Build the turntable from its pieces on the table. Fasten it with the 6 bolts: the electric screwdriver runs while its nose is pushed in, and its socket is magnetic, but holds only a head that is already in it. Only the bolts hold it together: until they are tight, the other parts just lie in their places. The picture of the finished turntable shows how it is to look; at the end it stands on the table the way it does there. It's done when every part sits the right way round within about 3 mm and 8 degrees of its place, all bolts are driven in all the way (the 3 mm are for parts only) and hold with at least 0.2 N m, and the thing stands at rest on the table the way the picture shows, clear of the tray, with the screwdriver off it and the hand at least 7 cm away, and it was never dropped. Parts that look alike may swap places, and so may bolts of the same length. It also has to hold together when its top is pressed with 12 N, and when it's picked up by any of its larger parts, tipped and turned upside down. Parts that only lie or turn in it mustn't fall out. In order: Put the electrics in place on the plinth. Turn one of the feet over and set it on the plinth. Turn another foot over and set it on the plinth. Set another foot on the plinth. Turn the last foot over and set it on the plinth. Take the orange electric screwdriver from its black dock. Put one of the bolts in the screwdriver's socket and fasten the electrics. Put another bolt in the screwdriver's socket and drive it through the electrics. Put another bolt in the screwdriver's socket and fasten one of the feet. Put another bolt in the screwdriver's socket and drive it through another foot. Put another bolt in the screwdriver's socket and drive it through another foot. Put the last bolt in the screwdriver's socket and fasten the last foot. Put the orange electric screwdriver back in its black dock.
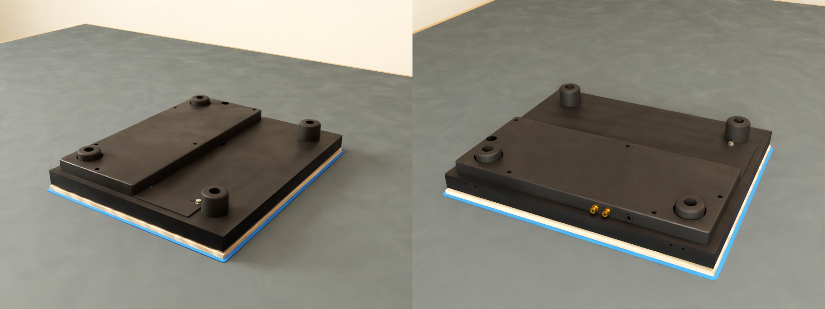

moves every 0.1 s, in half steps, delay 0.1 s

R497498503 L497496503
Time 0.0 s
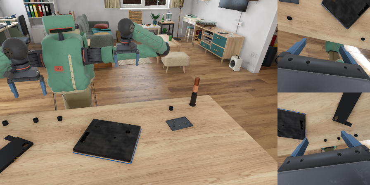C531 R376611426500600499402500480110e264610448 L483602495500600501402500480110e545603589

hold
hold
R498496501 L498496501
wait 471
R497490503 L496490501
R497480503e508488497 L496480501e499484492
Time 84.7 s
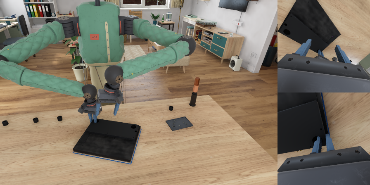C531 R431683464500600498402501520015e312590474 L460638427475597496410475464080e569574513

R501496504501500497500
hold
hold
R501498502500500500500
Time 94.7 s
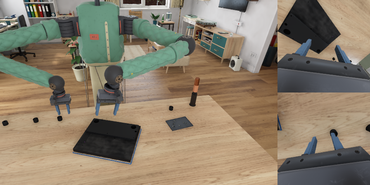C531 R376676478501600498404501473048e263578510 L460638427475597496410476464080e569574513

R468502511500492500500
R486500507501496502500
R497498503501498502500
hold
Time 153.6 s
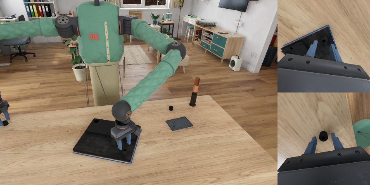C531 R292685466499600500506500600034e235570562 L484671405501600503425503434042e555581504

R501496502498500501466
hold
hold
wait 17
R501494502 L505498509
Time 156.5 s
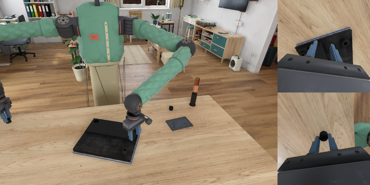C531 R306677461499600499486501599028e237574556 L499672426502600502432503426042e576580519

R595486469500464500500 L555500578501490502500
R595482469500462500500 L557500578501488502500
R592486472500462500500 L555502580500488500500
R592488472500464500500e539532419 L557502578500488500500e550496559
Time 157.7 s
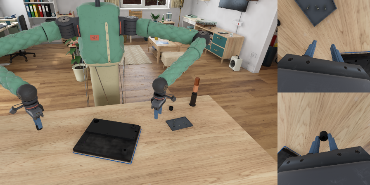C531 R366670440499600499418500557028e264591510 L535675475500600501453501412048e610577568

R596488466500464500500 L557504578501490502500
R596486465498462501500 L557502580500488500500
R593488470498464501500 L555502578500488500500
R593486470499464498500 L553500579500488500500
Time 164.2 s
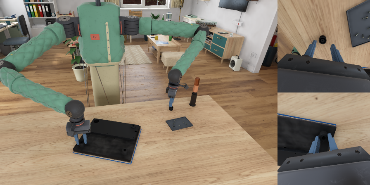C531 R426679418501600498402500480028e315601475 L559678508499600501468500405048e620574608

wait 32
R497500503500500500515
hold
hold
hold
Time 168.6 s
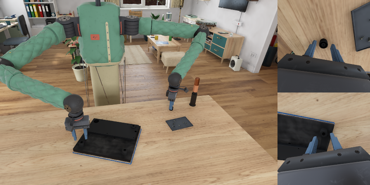C531 R426670419501600498402500480043e314597475 L560686509499600501468500405048e620576606

L501506502
hold
hold
L498496501500500500460
L498496501500500500460
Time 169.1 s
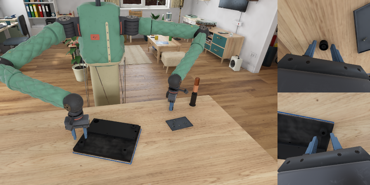C531 R426670419501600498402500480043e314597475 L560687509499600501468500405048e620576606

L498496501500500500460
L499496503500500500466
hold
hold
L496498501
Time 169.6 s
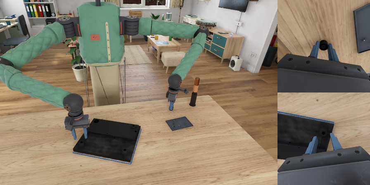C531 R426670419500600499402500480043e314597475 L560687509499600501468500405028e620576606

hold
hold
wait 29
R499496503501500497500 L498494501
R499494504502500495500 L498490501
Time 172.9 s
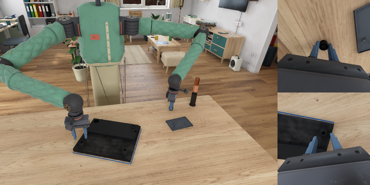C531 R426670419501600499402501480043e314597475 L560687509499600501468500405028e620576606

R501490508505504490500 L496480499
R502486512507506483500 L490472497498500501500
R504482518510506475500 L478464491494504506500
R503480522515508469500 L461462484489508512500
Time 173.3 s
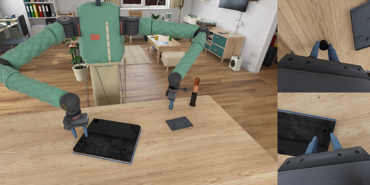C531 R427668421513599504402513484043e309599478 L558682508497600499467498406028e620575607

R506478523516510467500 L443462471486510515500
R507476521516510467500 L431466460482514521500
R507476521516510467500 L423470455479516524500
R508474523517510464500 L420470452478516527500e496502463
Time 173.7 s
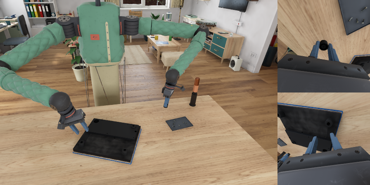C531 R428664425536592513407537493043e301604483 L545675500483598488459481411028e620576605

R506476523517510464500 L416470453478516527500
R503474522517510464500e478530527 L416468453477518525500
R503472522515508465500 L417470455477518525500
R506472523515510465500 L416470453478516527500
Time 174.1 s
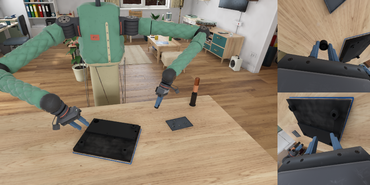C531 R429659429559578521420559505043e294610490 L527669490463590476454460421028e619576598

R506476523518510466500 L418474454478516527500
R505472521518510466500 L420472452477516525500
R505472521515508465500 L416472453477516525500
R505472520515508465500 L419470456478516527500
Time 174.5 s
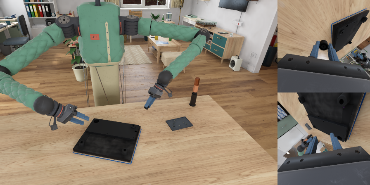C531 R431654434577559524437575519043e289617497 L511664479444577468454440434028e617580589

R505472520517510464500 L419470456478516527500e482528443
R505470521517510464504 L418468454478516527500
R503470520517510464500 L417468455477516525500
R503470520515510465500 L417468457477516525500
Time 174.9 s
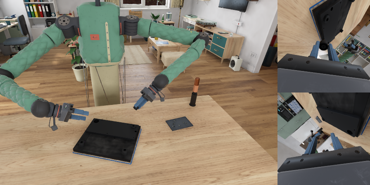C531 R432648438591535524459585532047e286627505 L494659470428560465460423450028e613587579

R503472520516510467497e503552533 L415466457477518525500
R505470520516508467500 L420466458478516527500
R503474516515508469500 L422468459478516527500
R501478515512508475500 L420468460478516527500e448608459
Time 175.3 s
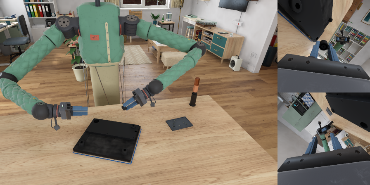C531 R433643441597510520482588544044e285637513 L477652460414539468471410468028e606604571

R500484511509504482500 L421468462478516527500
R500488506504502488500 L423466461477516525500
L423468461477516525500
L425466461477514525500e418604452
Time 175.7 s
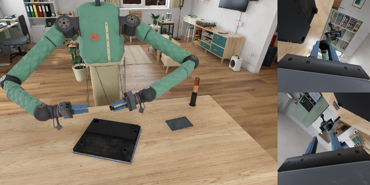C531 R433641442598500518491587548044e286641517 L460646451405518474485402486028e593626563

L435470465481512524500
L446474472484512520500
L467484484489508512500
L478490493494504506500
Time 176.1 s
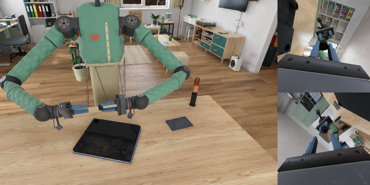C531 R433641442598500518491587548044e286642517 L449641445402502481498400499028e580641556

hold
hold
L501496502
L501496502
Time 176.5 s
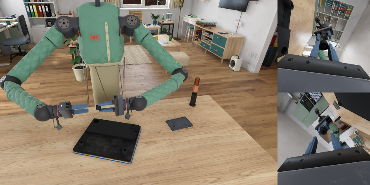C531 R432641442598500518491587548044e286642517 L448641444402501481499400500028e579642556

hold
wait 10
R506498504
R513498506
R524496509
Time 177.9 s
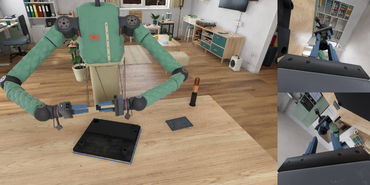C531 R433641442598500518491587548044e286642516 L448641444402501481499400499028e579641556

R535496509e526504483
R539498510
R535496509
R530498508
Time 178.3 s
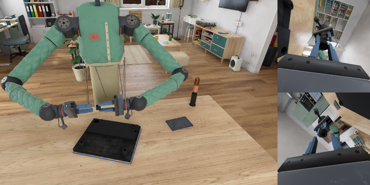C531 R440641444598500518491587548044e290643514 L448641444402501481499400500028e579641556

R525496506
R517496505
R508496506
hold
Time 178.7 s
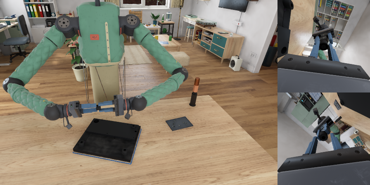C531 R445641445598500518491587548044e292644513 L448641444402501481499400499028e579641556

R501498502
R501498502500500500460
R501496502500500500460
R501496502500500500462
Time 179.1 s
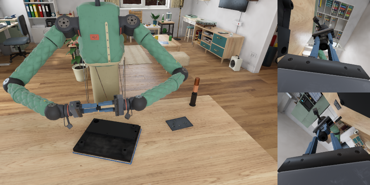C531 R445641445598500518491587548029e293644513 L448641444402501481499400499028e579641556

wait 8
L501496502498500501516
hold
hold
hold
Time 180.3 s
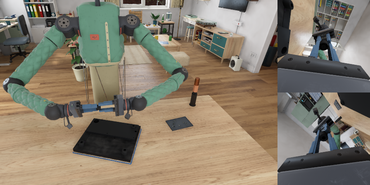C531 R445641445598500518491587548028e293644513 L448641444402501482499400500043e579641556

hold
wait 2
R496498501 L506498504
R492500503499500503500 L513498506
R489502504499500509500 L522498507
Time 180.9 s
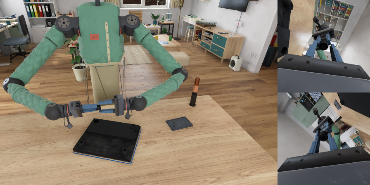C531 R444641445598500518491587548028e292643513 L449641445402501482499400500044e579641557

R487506506497500516500 L526498508e498516513
R487512511494500525500 L532498508e496522518
R490516514494500532500 L529500509
R495518517494500536500 L519496506
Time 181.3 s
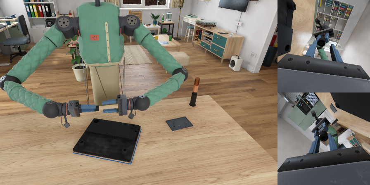C531 R442644446597514518479586546028e286634510 L454641446402501482499400500044e581643561

R498522520492500539500 L510496505
R496522520492500539500e494426458
R494520519492500539500
R494518519492500539500
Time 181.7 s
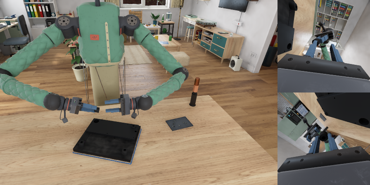C531 R441648450590540516457580542028e283618502 L456641446402501481499400500044e581643562

R494520519491500541500
R496520518491498541500
R496518518492498539500
R496518518492500539500 L501498502
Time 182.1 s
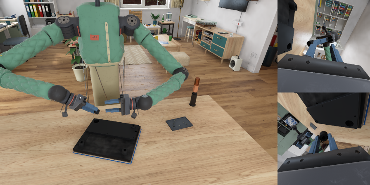C531 R440653453575565513435567537028e285606495 L456641446402501482499400500044e581643562

R496516518492500539500
R496516518492500539500
R494516519493500541500e545466459
R492516520492500539500
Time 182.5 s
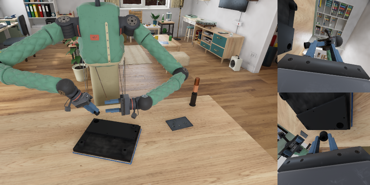C531 R439657456554584508419548534028e291599488 L456641446402501482499400500044e581643562

R492516520492500539500
R492518520492500539500
R491516518493500541500
R491514518493500541500
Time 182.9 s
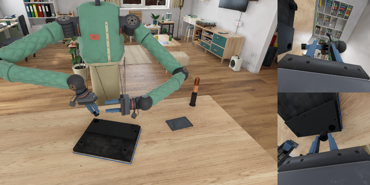C531 R437661460529596503409526532028e301593481 L456641446402500482499400500044e581643562

R491512518494500536500
R495508515493500530500
R495506510495500523500
R496504508498500513500
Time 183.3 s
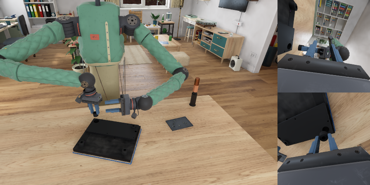C531 R436664463505600498405505532028e311590475 L456641446402500482500400500044e581643562

R498500505500500506500
hold
R499498503
hold
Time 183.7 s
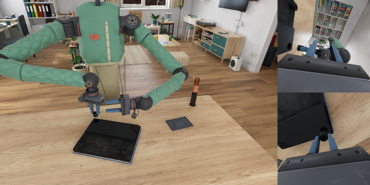C531 R436664463500600498405501532028e312590474 L456641446402500482499400500044e581643562

hold
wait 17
R499502503e507498495
R499510503
R499520503
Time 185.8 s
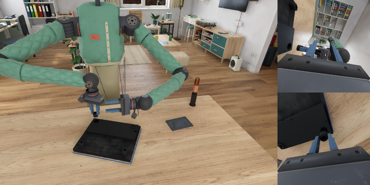C531 R436666463500600498405501532028e313590474 L456641446402500482499400500044e581643562

R498530501
R496534501
R497532503
R498522505
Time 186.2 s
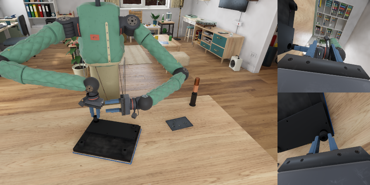C531 R436673463500600499405501532028e313593474 L456641446402500482499400500044e581643562

R499512503
hold
hold
R501498502
hold
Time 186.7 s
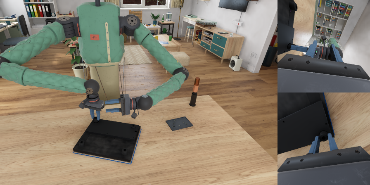C531 R436674464500600498405501532028e313594475 L456641446402500482499400500044e581643562

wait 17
R498498501
R498500501
R498502501
R499504503
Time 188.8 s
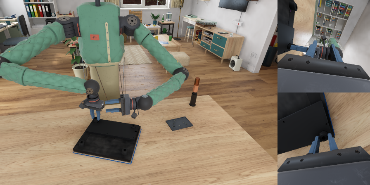C531 R436675463500600498405501532028e313595475 L456641446402500482499400500044e581643562

R499504503
R499506503
R499508503
R499508504
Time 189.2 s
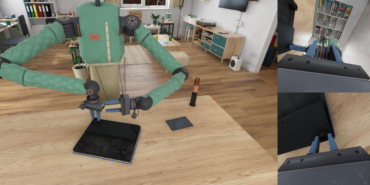C531 R436677463500600498405501532028e313596475 L456641446402500482499400500044e581643562

R499508503
R499506503
R499504503
hold
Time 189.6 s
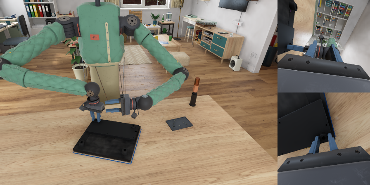C531 R436679464500600498405501532028e314597475 L456641446402500482499400500044e581643562

hold
R499498503
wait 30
R498496501
R498496501500500500514
hold
hold
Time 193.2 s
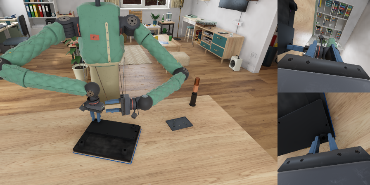C531 R436679464500600498405501532042e314597475 L456641446402500482499400500044e581643562

hold
hold
R499494503 L505496502501500497500
R499488503 L513494502502500495500
R499478503 L529488505502498489500
